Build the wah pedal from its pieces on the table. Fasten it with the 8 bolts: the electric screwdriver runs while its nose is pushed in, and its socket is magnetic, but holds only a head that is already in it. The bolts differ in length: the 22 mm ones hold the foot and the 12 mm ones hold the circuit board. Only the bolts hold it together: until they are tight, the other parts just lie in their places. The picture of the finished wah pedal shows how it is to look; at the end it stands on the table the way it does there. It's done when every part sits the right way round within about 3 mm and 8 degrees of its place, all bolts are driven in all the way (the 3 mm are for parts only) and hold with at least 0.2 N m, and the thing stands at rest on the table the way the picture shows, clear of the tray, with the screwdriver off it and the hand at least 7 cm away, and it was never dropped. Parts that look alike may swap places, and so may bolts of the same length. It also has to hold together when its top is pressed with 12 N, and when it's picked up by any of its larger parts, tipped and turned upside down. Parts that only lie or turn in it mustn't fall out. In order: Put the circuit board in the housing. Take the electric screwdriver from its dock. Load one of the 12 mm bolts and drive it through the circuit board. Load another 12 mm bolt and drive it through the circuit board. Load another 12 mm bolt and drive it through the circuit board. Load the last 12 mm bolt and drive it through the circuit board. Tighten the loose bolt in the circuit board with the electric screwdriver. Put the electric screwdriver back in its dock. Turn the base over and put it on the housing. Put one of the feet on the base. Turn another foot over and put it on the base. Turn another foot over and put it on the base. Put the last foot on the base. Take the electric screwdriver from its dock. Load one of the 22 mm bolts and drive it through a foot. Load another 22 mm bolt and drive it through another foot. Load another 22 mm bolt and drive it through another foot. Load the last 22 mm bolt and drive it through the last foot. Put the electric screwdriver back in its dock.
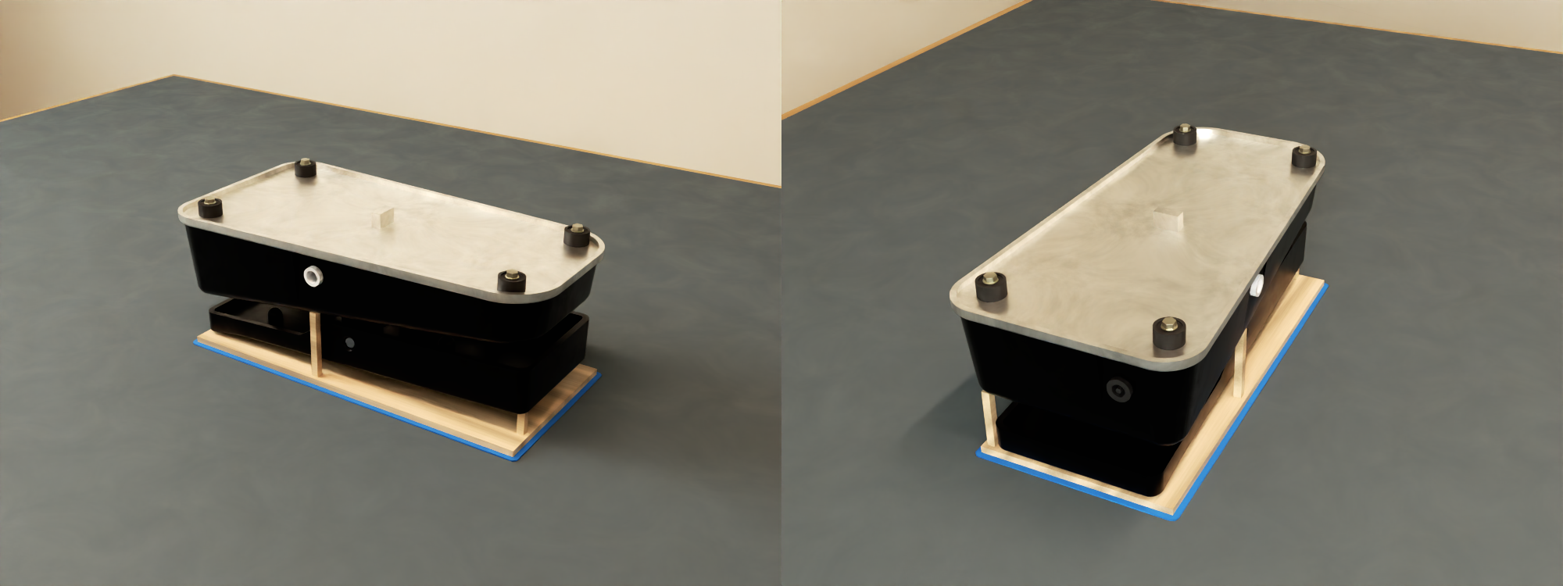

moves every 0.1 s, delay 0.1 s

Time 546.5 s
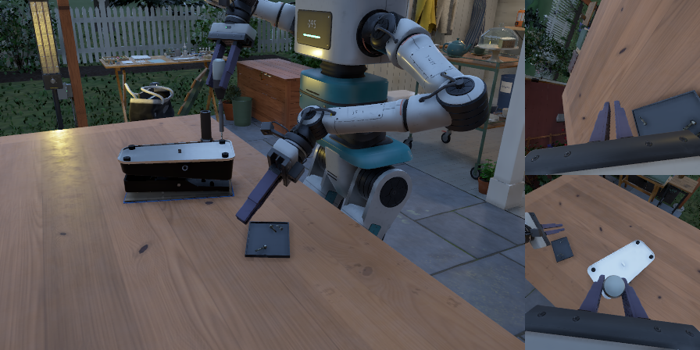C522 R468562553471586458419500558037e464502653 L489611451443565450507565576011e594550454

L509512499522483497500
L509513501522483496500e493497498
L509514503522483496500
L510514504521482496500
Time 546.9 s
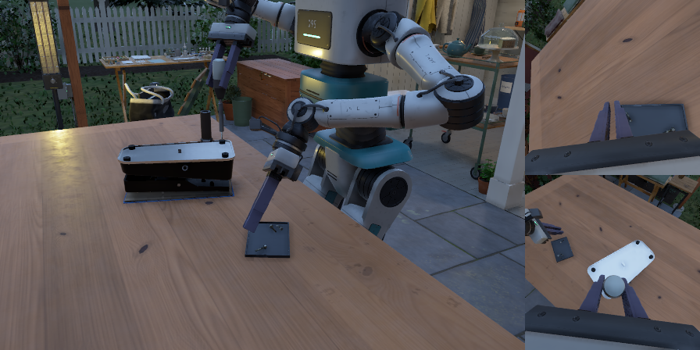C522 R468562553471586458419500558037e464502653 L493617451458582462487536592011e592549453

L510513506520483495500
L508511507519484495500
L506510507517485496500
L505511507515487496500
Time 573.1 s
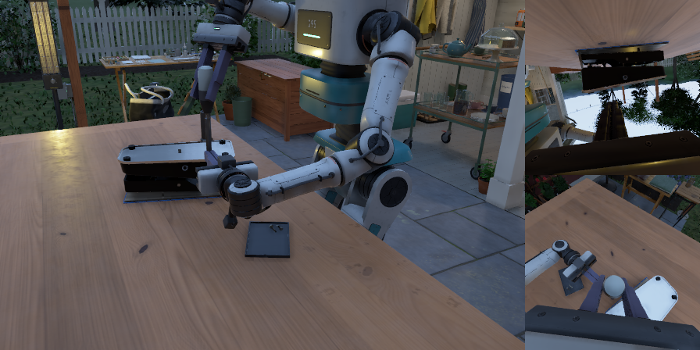C522 R465559504470586459419499558037e471502605 L467595508464499593407499464002e558581477

L500500500
hold
R500498500 L501500499
R500497500 L501500497
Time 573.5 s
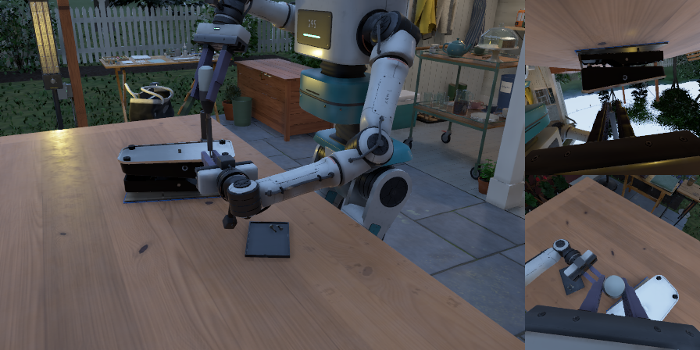C522 R465559504471586459419500558037e471502605 L467595508464500593407499464016e558581477

R499494500 L502500495
R499491500 L503501492
R497490500 L504503489499499498500
R493491502 L505505487497498495500
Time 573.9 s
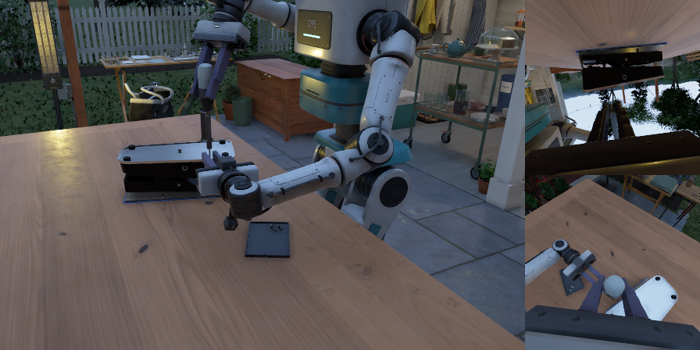C522 R465557504470586459419500558037e471501605 L467595506464499593407499464016e558581476

R485492505500501499500 L507507486493497493500
R476494507499502498500 L508510487490495490500
R467498509499503498500 L511513487488494487500
R457501511500503499500 L514514487485493485500
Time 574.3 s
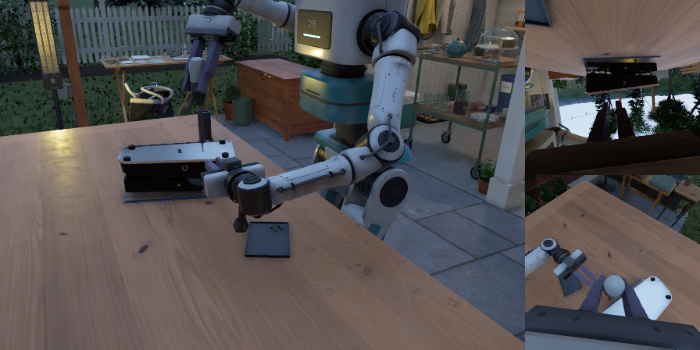C522 R458554505471587459419501559037e470502608 L470598500460512591409505459016e564579472

R452501512500503500500 L518516486483492483500
R451500512500504500500 L521517487482492483500e535477479
R451500512500505500500 L524518488481492484500
R450501512500506501500 L528519487480492485500
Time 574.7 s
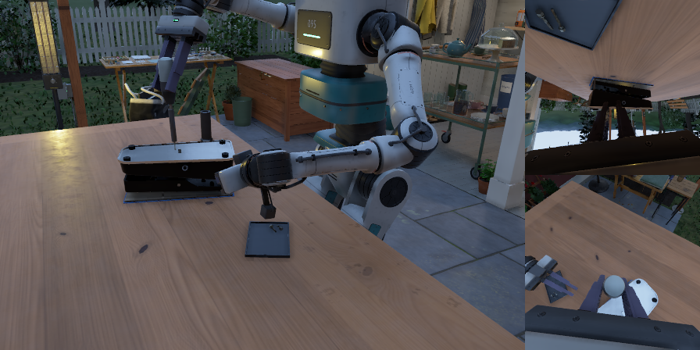C522 R439555510471587461422502563037e467505611 L477605494457544579417515446016e578572464

R451502511500506502500 L530521486480492485500
R456504510500506502500 L531523485479491486500
R463505509500506502500 L531523486480491487500
R471507508500505502500 L529521487481491489500
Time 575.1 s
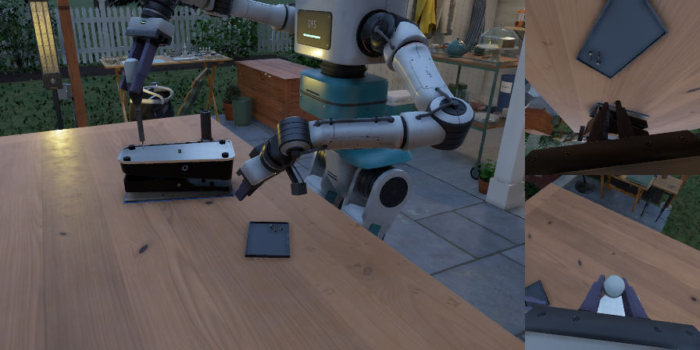C522 R418557515467587464428501570037e467508610 L490615488461574554428513431016e591559457

R480510505500503502500 L526520488483491491500
R489510503500502501500 L522518489485491492500
R495507502 L515514492488493494500
L507507496
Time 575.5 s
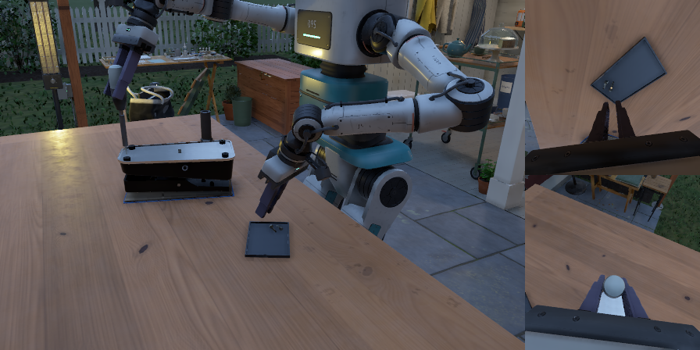C522 R408561518463586466432500573037e467511608 L501623483467590527440503420016e597550455

hold
hold
hold
R501499500
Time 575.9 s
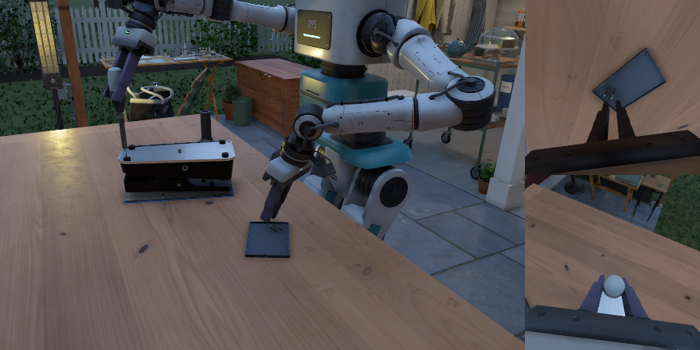C522 R408562518463586466432500573037e467512609 L503625482469592522442500418016e597550455

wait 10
R500500500
R501501500
R501502500
R500501501
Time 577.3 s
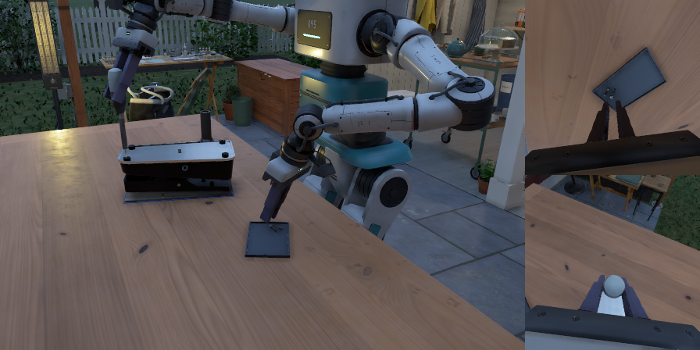C522 R408563518463586466432500573037e467512609 L503625482469592522442500418016e597550455

R500502501
R501503501
R501504501
hold
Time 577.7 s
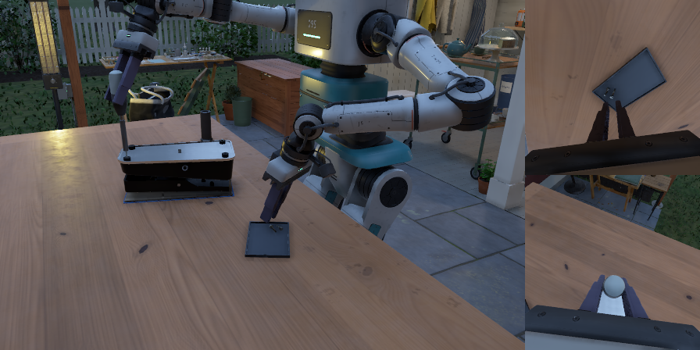C522 R408565519463586466432500573037e466513609 L503625482469592522442500418016e597550455

hold
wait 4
R501500499
R500501499
R500503499
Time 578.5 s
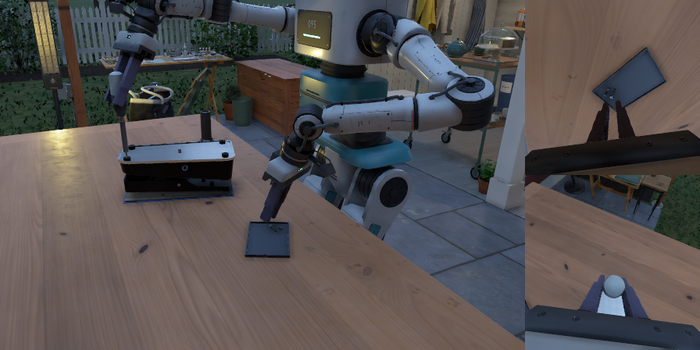C522 R408565518463586466432500573037e466513609 L503625482469592522442500418016e597550455

R500504500
R501504501
R501503501
R501503501
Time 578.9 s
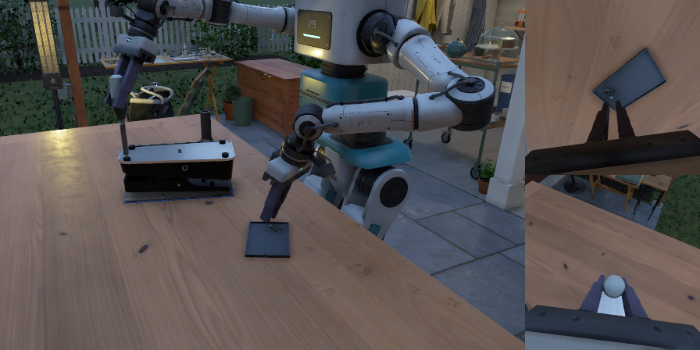C522 R408567518463586466432500573037e466514609 L503625482469592522442500418016e597550455

hold
hold
hold
hold
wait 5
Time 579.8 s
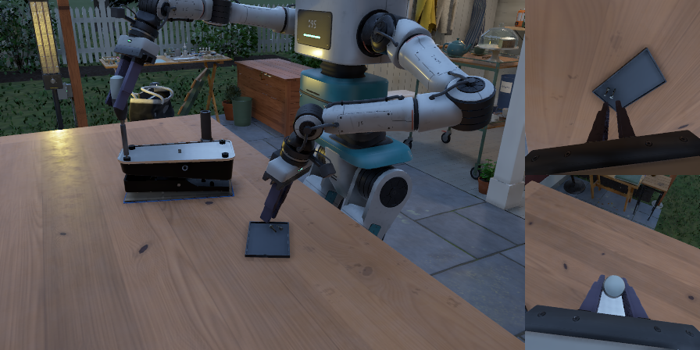C522 R408567519462586465432500573037e466514610 L503625482469592522442500418016e597550455

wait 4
R500504500 L500502500
R500506500 L500505500
R500507500 L500509499
R500507500 L500511499
L500509498
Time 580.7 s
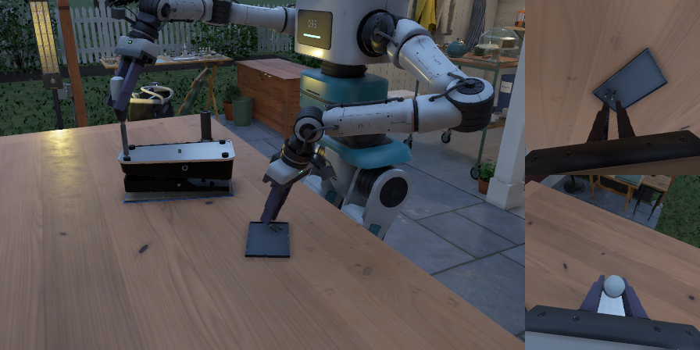C522 R408568519462586465432500573037e466515610 L503627482469592522442500419016e597551455

L500505498
L500502499
hold
L500500500500500500484
